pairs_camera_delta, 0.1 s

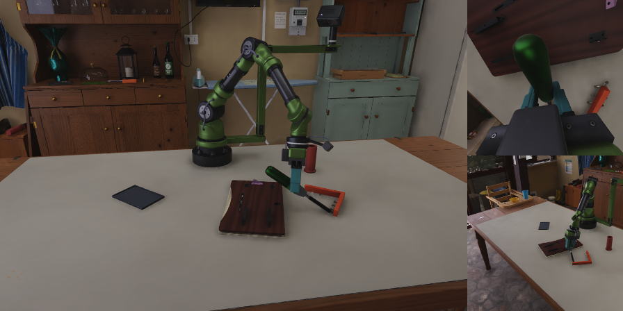R 188 96 962, -4 99 12, 20 -11 97, 32. Camera 507, 0 -93 -36

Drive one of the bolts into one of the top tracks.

position x=+3 y=+0 z=-1 rotation rx=+0.0 ry=-0.2 rz=+0.3 grip=-10
